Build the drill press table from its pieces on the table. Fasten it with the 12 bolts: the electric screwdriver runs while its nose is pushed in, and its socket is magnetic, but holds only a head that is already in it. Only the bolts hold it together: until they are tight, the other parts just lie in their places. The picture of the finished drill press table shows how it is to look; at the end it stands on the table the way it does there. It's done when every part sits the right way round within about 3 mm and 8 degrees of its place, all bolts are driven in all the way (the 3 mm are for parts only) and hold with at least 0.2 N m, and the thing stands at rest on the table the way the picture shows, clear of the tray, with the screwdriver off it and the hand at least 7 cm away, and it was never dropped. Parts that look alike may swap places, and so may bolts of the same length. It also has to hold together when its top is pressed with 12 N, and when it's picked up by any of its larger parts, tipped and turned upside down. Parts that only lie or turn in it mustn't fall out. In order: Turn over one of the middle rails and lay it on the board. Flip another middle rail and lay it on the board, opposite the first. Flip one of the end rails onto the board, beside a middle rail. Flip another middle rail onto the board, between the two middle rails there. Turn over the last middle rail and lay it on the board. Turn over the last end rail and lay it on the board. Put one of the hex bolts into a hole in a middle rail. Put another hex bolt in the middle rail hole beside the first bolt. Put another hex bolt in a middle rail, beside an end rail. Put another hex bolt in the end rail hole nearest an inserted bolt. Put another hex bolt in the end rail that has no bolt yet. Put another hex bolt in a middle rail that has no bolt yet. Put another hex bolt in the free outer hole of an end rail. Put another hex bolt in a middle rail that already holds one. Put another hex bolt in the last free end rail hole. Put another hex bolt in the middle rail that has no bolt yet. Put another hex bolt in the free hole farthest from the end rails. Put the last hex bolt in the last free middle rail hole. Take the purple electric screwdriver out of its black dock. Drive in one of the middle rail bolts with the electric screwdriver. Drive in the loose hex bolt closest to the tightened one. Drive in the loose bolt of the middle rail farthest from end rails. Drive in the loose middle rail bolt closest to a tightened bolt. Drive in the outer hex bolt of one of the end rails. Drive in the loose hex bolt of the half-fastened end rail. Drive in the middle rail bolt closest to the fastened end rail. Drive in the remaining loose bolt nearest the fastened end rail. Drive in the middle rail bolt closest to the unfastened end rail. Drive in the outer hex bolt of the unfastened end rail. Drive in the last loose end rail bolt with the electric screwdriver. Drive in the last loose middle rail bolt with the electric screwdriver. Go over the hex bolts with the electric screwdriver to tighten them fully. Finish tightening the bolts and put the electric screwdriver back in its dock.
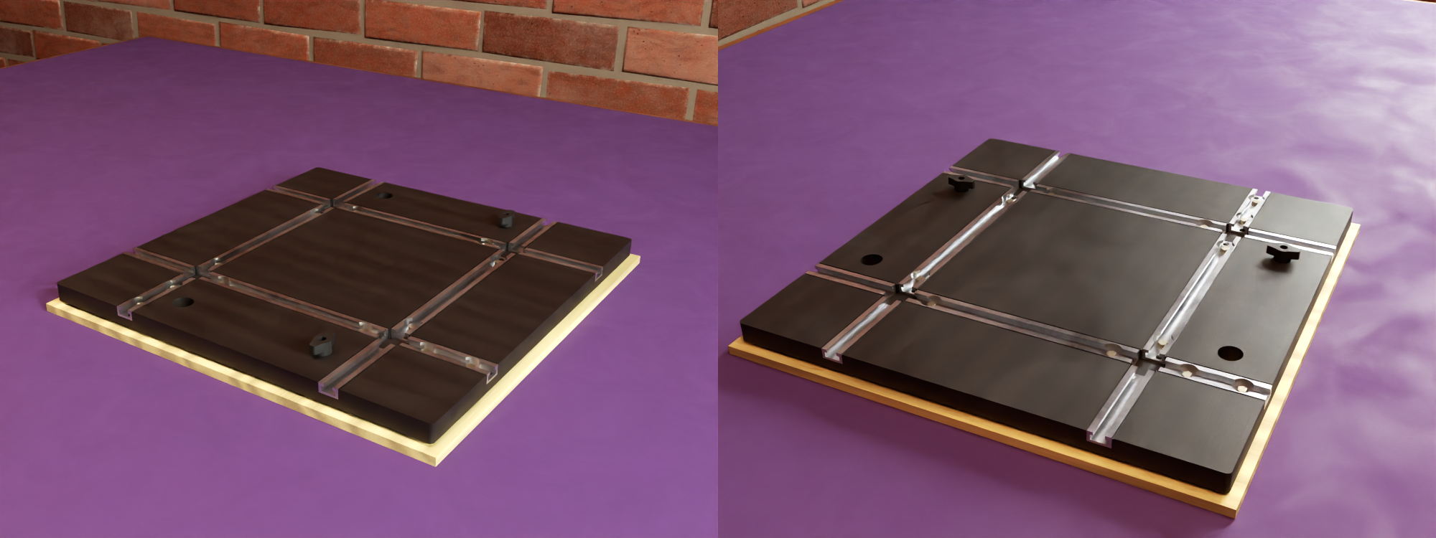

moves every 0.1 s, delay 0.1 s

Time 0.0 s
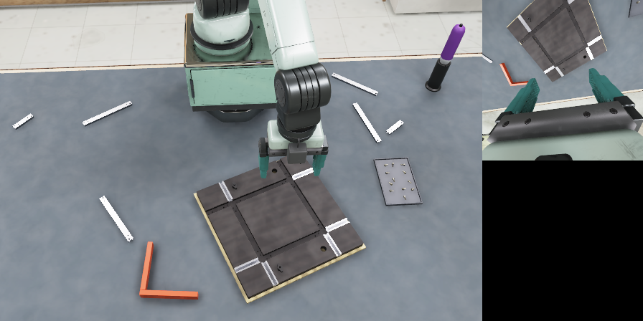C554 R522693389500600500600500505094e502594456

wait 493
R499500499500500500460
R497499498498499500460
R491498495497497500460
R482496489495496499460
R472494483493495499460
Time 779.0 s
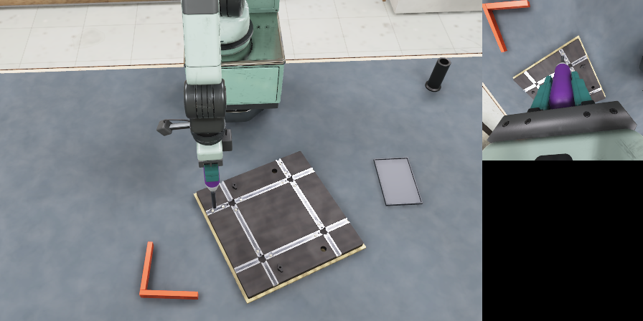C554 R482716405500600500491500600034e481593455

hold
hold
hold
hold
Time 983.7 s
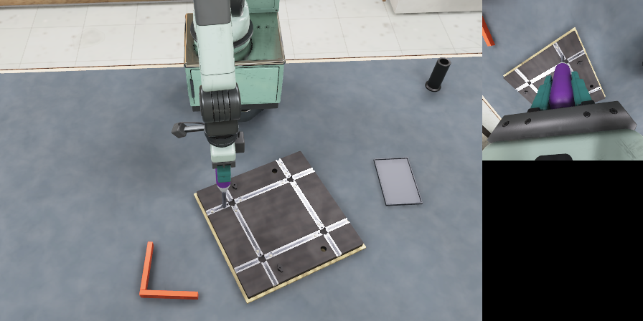C554 R488722408500600500491500600034e483595452

R501506501
hold
hold
hold
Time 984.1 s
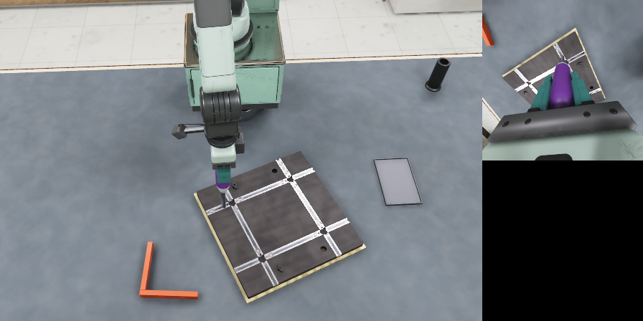C554 R488723408499600500490500599034e484595451

hold
hold
hold
hold
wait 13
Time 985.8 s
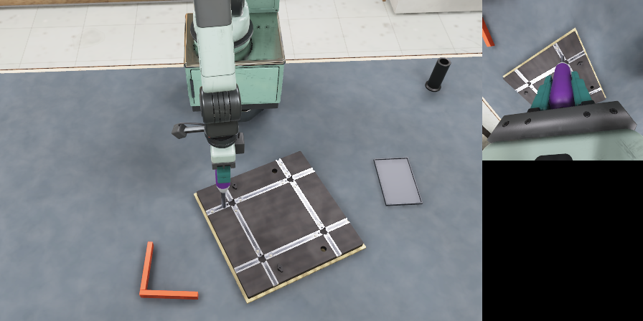C554 R488723408499600500491500600034e484595451

hold
hold
hold
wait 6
R500503500
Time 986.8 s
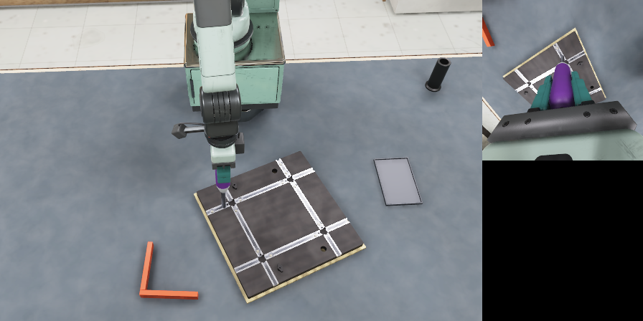C554 R488723408499600500491500600034e484595451

R500499501
R500494501
R497488499
R492483496
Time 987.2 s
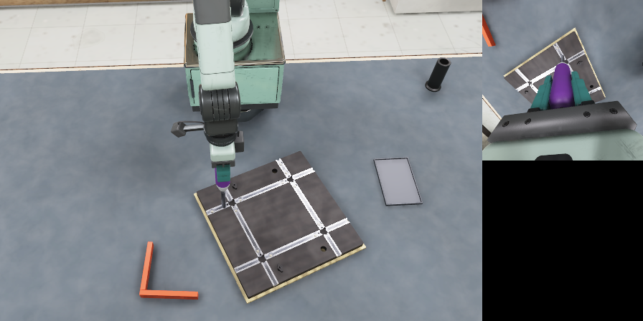C554 R488720408500600500491500600034e483594453

R486487493
R483496492
R487502494
R494504497
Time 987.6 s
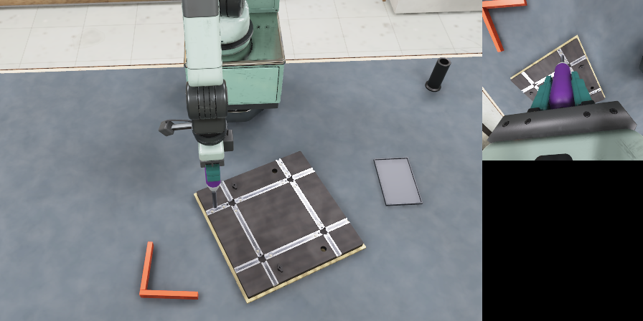C554 R482718405500600500491500600034e479594454

R498505498
R499505499
R500504500
R500504501
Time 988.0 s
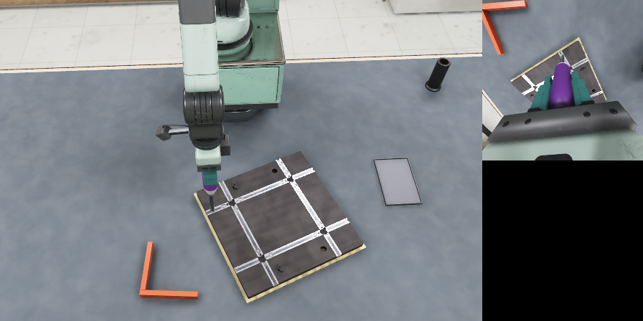C554 R481720404500600500491500600034e479595452

R500503500
R500503500
R501503500
R500504500
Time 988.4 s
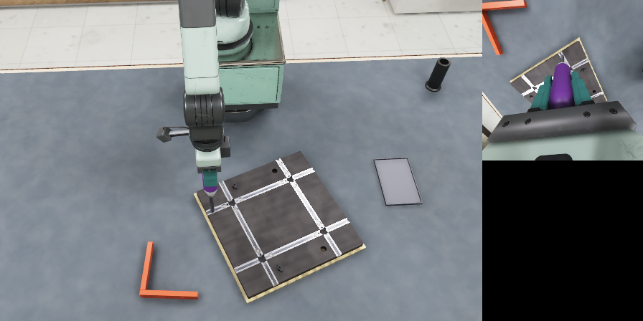C554 R481722404500600500491500600034e479596451

R500504500
R500505500
R501506501
hold
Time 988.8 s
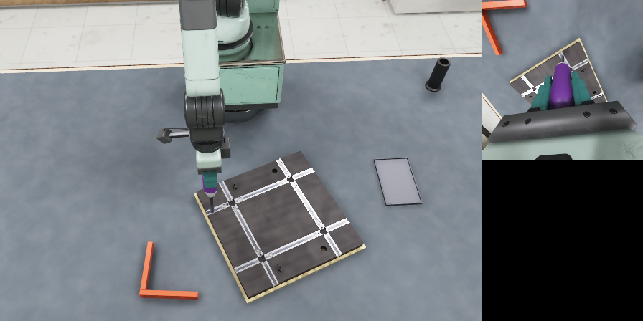C554 R481723404499600500490500600034e479597450

R500504500
hold
hold
hold
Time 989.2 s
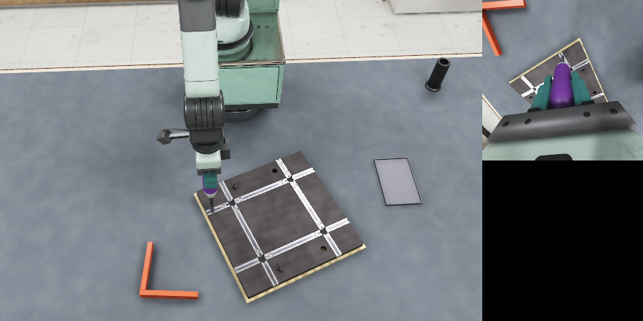C554 R481723404500600500491500600034e479597450

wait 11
R501499501
R502494501
R506487503
R512478505
R523478511
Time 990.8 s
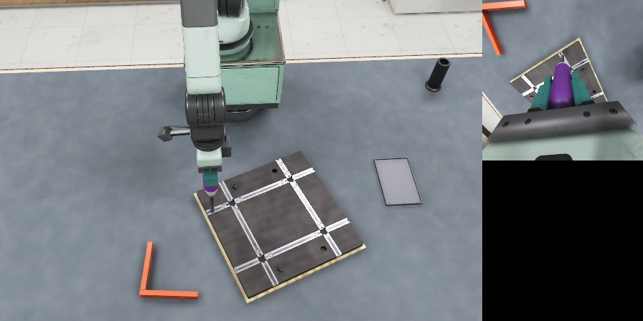C554 R483719405499600500491500600034e481594454

R533486515
R534496515
R528502513
R519505509
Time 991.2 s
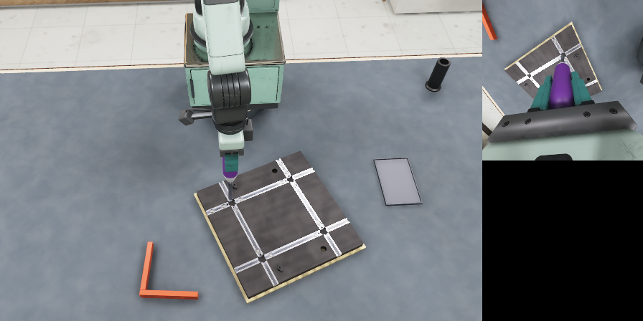C554 R496715411500600500491500600034e487591459

R511504505
R505502502
R502500501
hold
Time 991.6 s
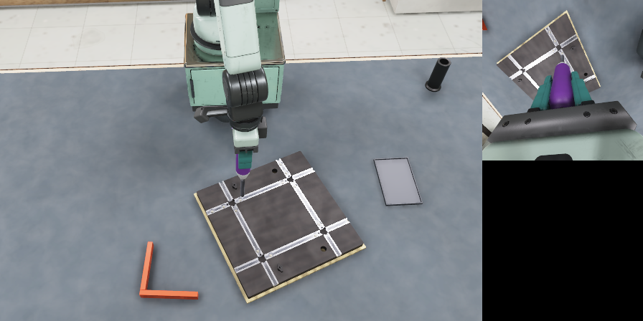C554 R500716413500600500491500600034e489591458

hold
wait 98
R499498500
R498495500
R495493498
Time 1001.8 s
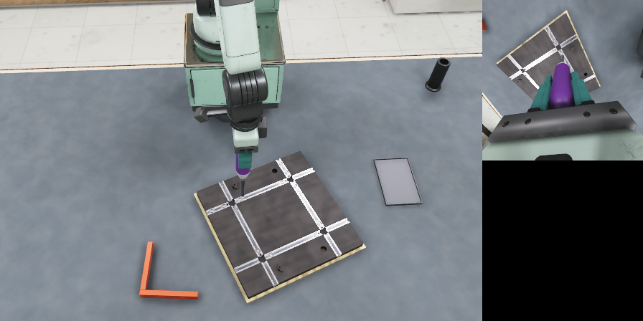C554 R500716413500600500491500600034e488590459

R487495493
R479498490
R477504491
R480509492
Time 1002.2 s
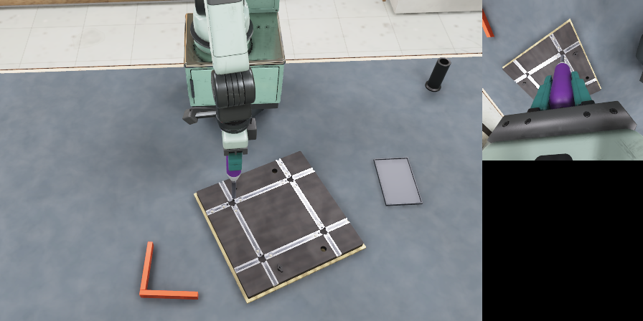C554 R492715410500600500491500600034e484591458

R487509494
R494506497
R497505498
R499505499
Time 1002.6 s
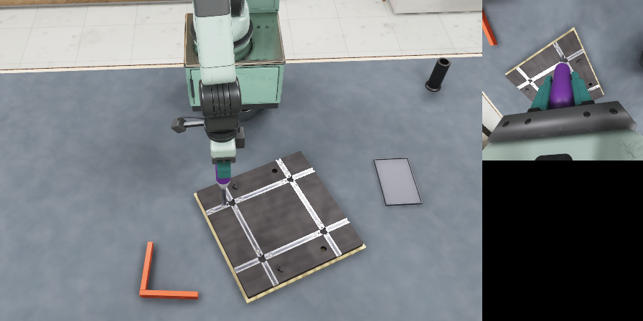C554 R488719408500600500491500600034e483594454

R500505500
R501504501
R501503500
R501503500
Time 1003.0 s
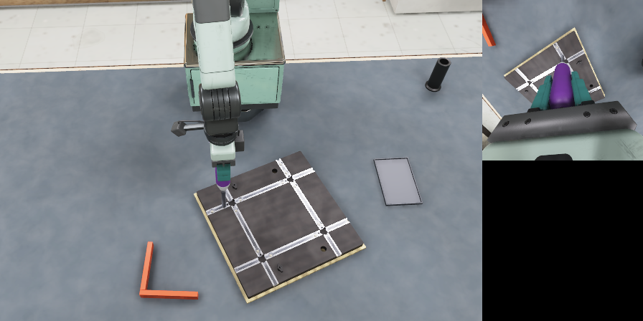C554 R488721408500600500491500600034e483595453

R500503500
R500505500
R500505500
R500505500
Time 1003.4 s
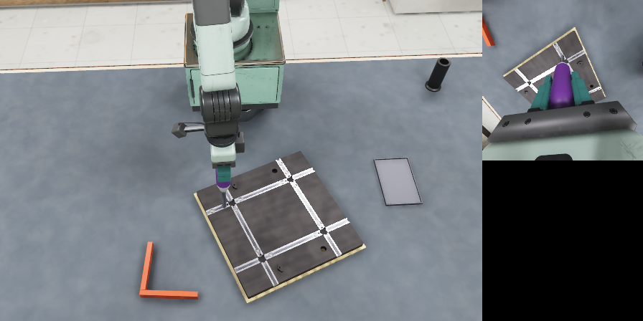C554 R488722408500600500491500600034e483595452

R500506500
R500506500
hold
R500504500
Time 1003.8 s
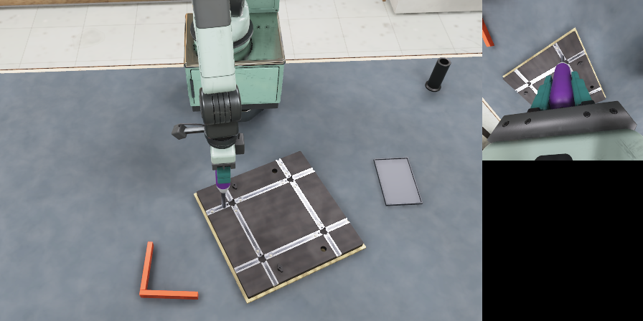C554 R488723408500600501491499600034e483596451

hold
hold
hold
hold
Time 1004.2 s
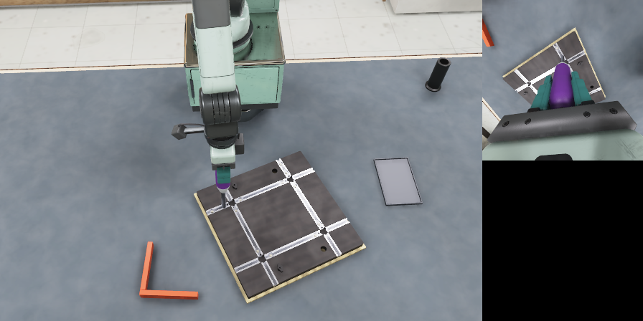C554 R488723408500600501491499600034e483596451

hold
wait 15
R500500500
R500495500
R505489502e506493509
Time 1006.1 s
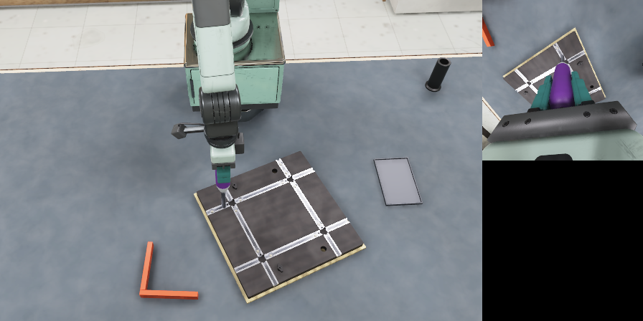C554 R488722408500600501491499600034e483595452

R512482505
R519484509
R521494512
R518502510
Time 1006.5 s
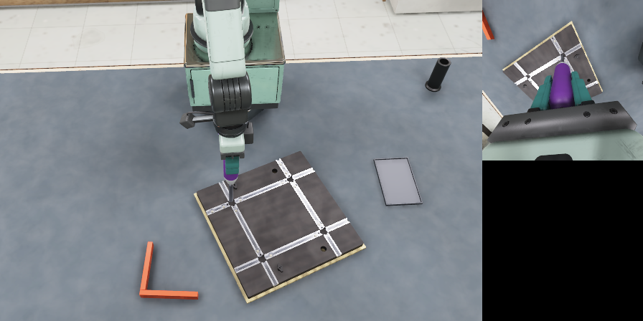C554 R494717410500600500491500600034e486592457

R512504506
R506505503
R502505501
R501505500
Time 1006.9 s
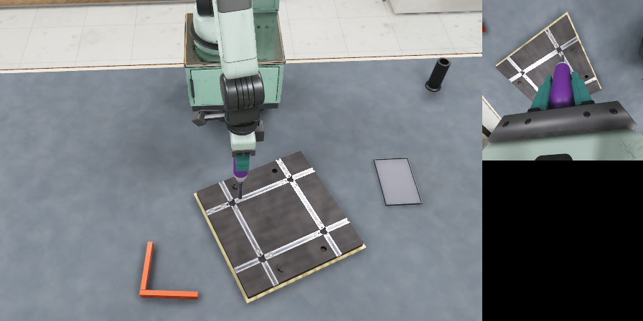C554 R499719413500600500491500600034e489592456

R501505499
R501504500
R500503500
R500503500
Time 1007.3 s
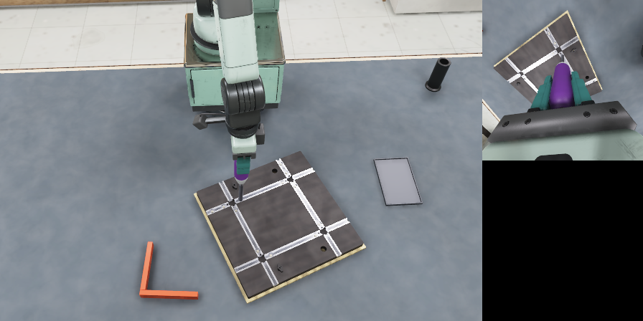C554 R499721413500600500491500600034e489593455

R499504500
R500504500
R500505500
R500505500
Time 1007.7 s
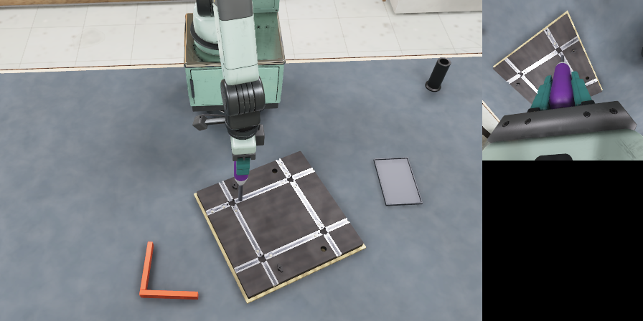C554 R499722413500600500491500600034e490594454

R500505500
hold
hold
hold
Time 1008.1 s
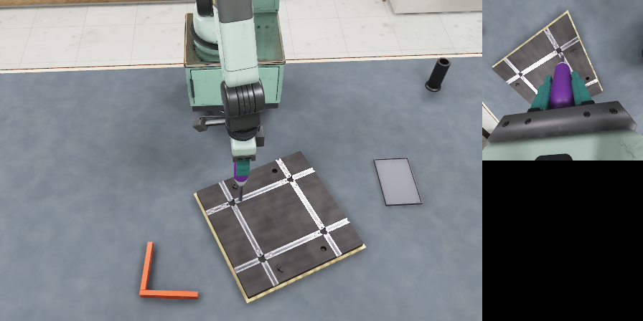C554 R499723413500600500491500600034e489594453

hold
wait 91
R500499501
R499494501
R494488498
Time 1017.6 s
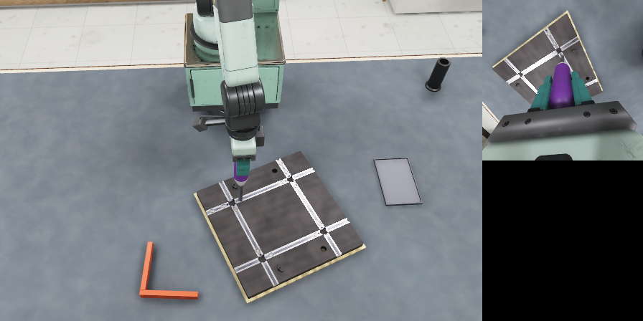C554 R499722413500600500491500600034e489593454

R488482494
R481486491
R478496489
R482502492
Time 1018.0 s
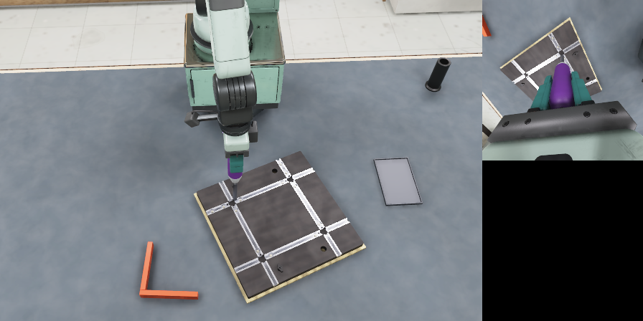C554 R493717410500600500491500600034e485592456

R488503494
R495504497
R499505499
R500505500
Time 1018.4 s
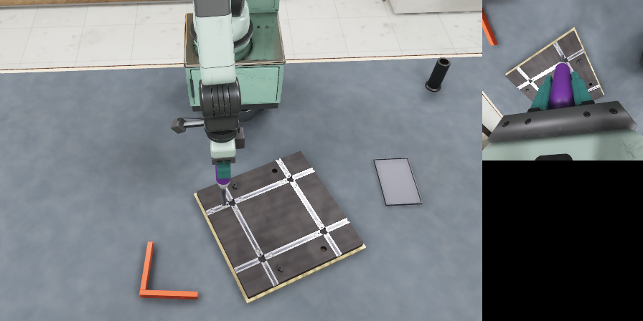C554 R488719408500600500491500600034e483594454

R500504500
R500504500
R500503501
R500502501
